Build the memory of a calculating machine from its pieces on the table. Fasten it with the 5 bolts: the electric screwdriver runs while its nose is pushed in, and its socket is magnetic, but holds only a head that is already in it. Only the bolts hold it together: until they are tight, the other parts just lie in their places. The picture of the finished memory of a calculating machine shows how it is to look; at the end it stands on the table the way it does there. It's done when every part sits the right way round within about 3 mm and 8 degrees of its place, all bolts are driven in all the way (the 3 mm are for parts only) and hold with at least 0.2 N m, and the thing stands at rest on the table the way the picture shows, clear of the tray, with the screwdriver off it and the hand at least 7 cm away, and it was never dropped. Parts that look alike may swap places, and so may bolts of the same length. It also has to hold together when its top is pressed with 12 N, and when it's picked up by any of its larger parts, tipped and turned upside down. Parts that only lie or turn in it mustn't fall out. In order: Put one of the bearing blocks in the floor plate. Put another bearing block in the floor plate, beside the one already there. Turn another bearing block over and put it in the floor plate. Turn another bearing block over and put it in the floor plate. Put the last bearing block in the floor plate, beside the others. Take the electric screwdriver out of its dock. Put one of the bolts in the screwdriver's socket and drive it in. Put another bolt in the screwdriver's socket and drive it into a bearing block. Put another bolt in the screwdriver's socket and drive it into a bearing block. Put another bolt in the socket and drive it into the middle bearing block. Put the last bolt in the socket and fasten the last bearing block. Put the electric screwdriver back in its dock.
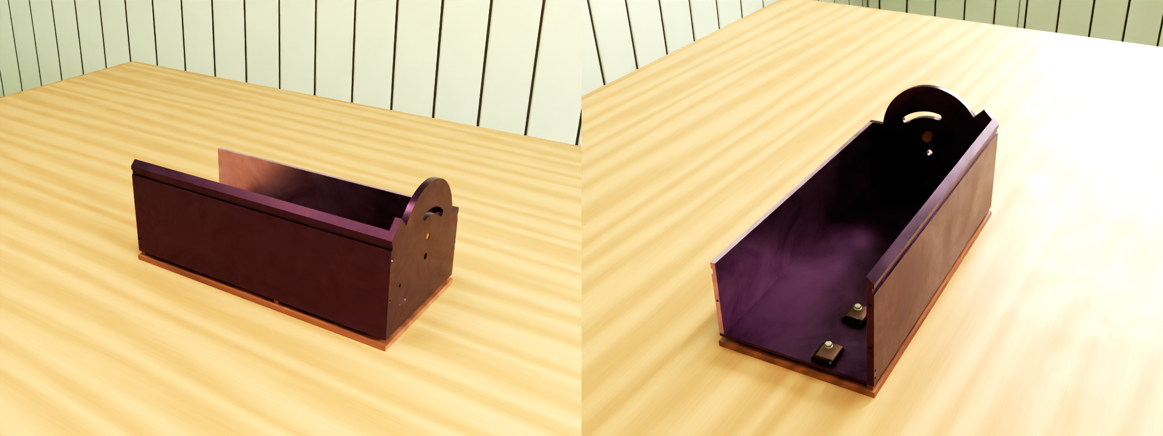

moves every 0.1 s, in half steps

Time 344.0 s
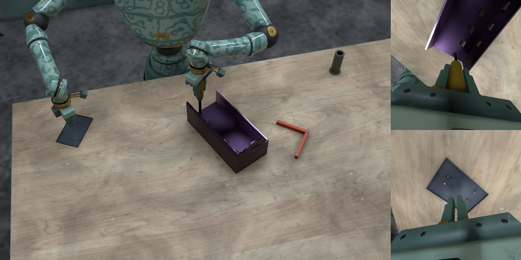C554 R363895543500600499557499418007e338818608 L491865555499600498442498419031e554826589

hold
hold
hold
hold
hold
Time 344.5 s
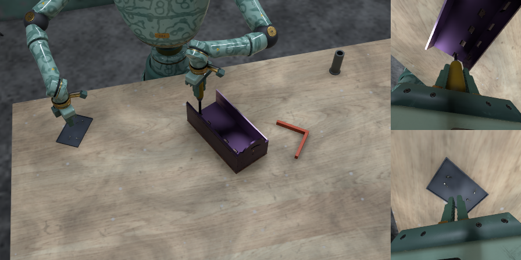C554 R363895543500600499557499418007e338818608 L491865555500600498442498419031e554826589

Le528428474
hold
hold
L500510500
hold
